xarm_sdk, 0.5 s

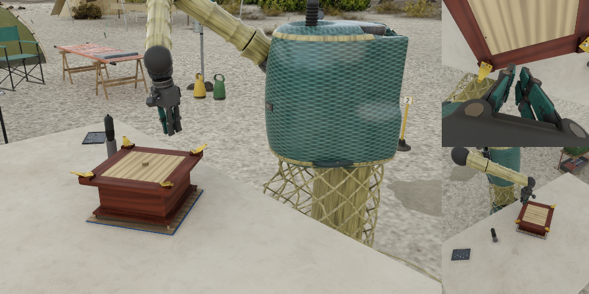R 571 64 225, -15 -11 -98, 44 -90 3, 12. Base. Camera 788 1321 661, -27 -89 -37, -96 30 -1
arm.set_servo_cartesian([571.5, 63.7, 224.6, 178.1, 10.5, 25.6])
arm.set_gripper_position(92)
base.move(0.0, 0.0, 0.0)

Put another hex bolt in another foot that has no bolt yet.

arm.set_servo_cartesian([627.0, -39.9, 233.3, 178.7, 1.8, 25.0])
